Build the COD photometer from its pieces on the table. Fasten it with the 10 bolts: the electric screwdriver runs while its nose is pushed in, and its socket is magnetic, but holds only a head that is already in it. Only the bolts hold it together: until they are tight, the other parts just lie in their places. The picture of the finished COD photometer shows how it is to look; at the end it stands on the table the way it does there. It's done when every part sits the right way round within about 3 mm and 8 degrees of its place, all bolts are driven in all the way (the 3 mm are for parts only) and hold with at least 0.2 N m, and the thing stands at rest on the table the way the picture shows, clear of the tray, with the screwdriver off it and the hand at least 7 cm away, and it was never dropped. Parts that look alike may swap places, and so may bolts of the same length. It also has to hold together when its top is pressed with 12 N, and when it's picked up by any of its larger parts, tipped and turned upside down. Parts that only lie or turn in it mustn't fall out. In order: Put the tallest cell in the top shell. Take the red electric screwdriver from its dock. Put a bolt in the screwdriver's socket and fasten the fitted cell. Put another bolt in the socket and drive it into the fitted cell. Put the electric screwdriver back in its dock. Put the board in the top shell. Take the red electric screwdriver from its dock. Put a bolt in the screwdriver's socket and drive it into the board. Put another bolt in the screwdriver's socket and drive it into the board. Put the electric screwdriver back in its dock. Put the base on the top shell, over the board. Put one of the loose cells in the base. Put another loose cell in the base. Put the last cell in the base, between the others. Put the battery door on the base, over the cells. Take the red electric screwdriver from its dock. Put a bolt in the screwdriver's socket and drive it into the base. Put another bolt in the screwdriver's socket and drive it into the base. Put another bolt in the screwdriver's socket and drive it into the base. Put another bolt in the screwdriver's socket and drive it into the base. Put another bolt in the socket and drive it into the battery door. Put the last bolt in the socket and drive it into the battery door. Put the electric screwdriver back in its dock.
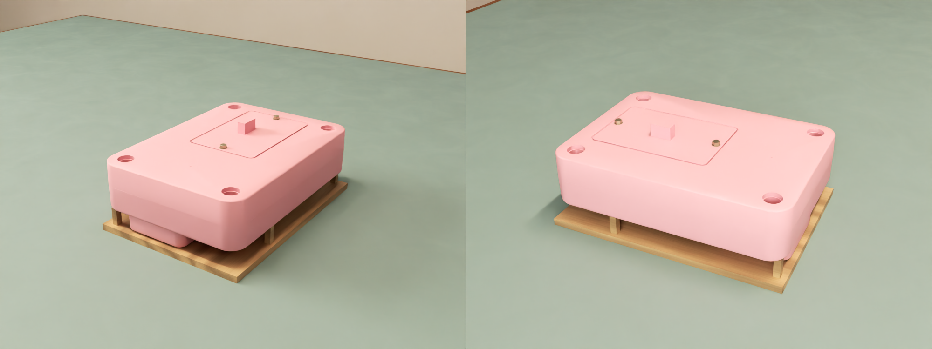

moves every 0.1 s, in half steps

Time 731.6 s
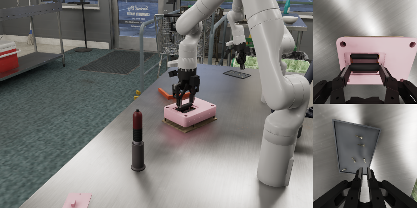C524 R636638713519597486557500582010e613504670 L531627541500600500576500566067e567491500

R502532501 L502514501
R501524498500498500500 L502512501
R500514500 L500512500
R499510502 L500514500
R500508500 L500512500
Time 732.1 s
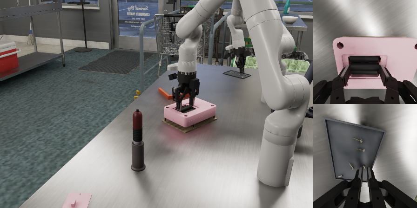C524 R637644714520597487556500583010e613507673 L531630541500600500576500566067e566492502

hold
R500504500
R500504500500500500490 L500500500
hold
hold
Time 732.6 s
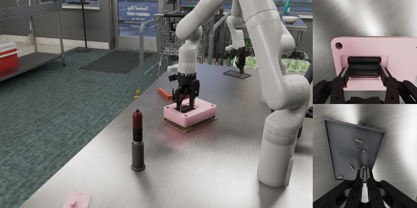C524 R636644714520597487556500583002e613507673 L531632541500600500575500566067e566493503

hold
hold
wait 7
L500500500500500500511
hold
hold
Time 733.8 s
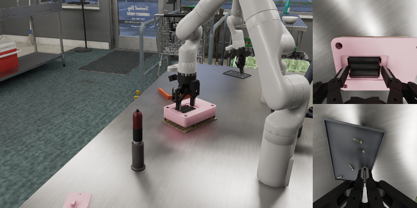C524 R636644714519597487556500583002e613507673 L531632541500600500576500566078e566493503

hold
L500498500
L500486500
L500474500
L499472502
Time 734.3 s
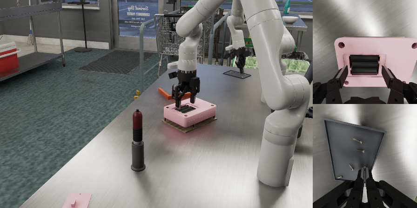C524 R636644714519597487556500583002e613507673 L531628541500600500576500566078e567491501

L501480498
hold
hold
hold
L500500500
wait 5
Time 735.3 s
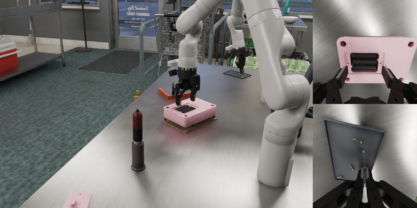C524 R637644714519597487556500583002e613507673 L531626541500600500576500566078e568490500

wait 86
L500498500500500500503
L497484495500502500503
L492466491500504500495
L485442483500506500500
L483426471498508499487
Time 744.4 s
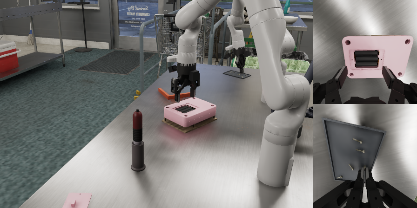C524 R637644714519597487556500583002e613507673 L529620539500600500577500563072e568487495

L473414460500510500500
L466414450500510500495e512470440
L461416443498512499500
L458422438498512499495
L454430432498512499500
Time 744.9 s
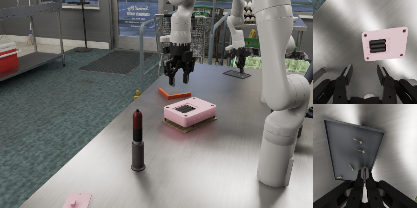C524 R637644714519597487556500583002e613507673 L521597526500600500583500555059e571480479

L450436429498512499495
L449444423498512499500
L446448420500512500495
L444454419500512500500
L444460419497512500495
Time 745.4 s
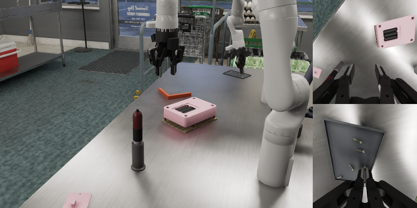C524 R637644714519597487556500583002e613507673 L508584508500600500588500547050e570476467

L444468416498512499500
L441472414500510500495
L438480411500510500500
L438488414500512500495
L439496410498512499500
